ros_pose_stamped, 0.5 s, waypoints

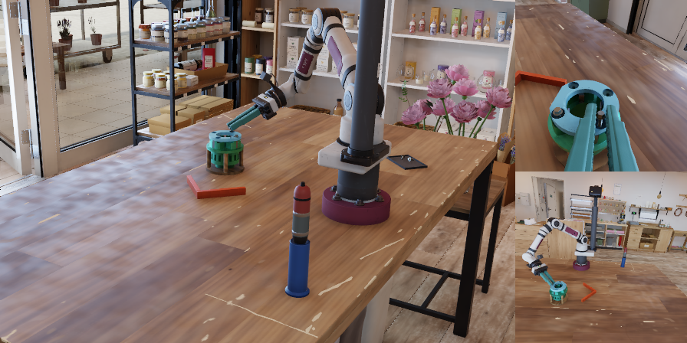R 451 -131 124, 50 74 -45, 83 -56 0, 11. Camera -580 1514 665, 47 -82 -33, -86 -51 3
pose: {position: {x: 0.4506, y: -0.1310, z: 0.1243}, orientation: {x: -0.753, y: -0.400, z: -0.461, w: 0.246}}
gripper: {position: 0.0107}

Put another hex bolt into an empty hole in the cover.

pose: {position: {x: 0.4501, y: -0.1307, z: 0.1220}, orientation: {x: -0.737, y: -0.393, z: -0.485, w: 0.258}}
gripper: {position: 0.0000}
